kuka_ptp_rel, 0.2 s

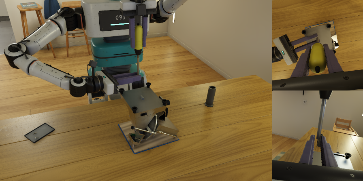R joints 69 48 -89 98 -13 52 -102, 398 4 276, -22 97 -9, 98 22 0, 17. L joints 124 13 -90 86 -58 99 -104, 396 10 421, 1 1 -100, -1 100 1, 34. Torso joints 387. Base. Camera 1229 -258 753, -81 25 -53, 30 96 0

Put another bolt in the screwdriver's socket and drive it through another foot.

R: PTP_REL {A1 0.11, A2 0.04, A3 -0.03, A4 0.09, A5 -0.13, A6 -0.06, A7 0.12}
R: GRIP(15.7)
L: PTP_REL {A1 0.11, A2 -0.09, A3 0.08, A4 -0.19, A5 0.07, A6 0.16, A7 -0.03}
L: GRIP(23.8)
